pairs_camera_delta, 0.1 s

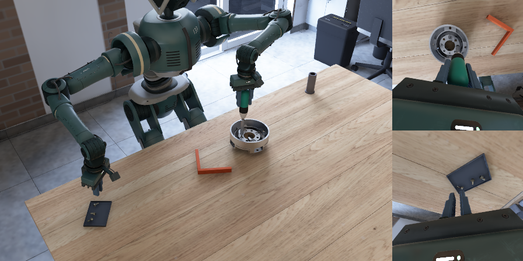R -342 208 1451, -9 72 68, -32 63 -71, 12. L 187 -110 1628, 1 79 62, -97 17 -20, 35. Base. Camera 1130, -2 -79 -61

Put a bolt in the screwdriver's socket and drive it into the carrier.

R: position x=-30 y=+24 z=-10 rotation rx=-1.0 ry=-1.1 rz=+4.7 | L: position x=+0 y=-1 z=-1 grip=-19
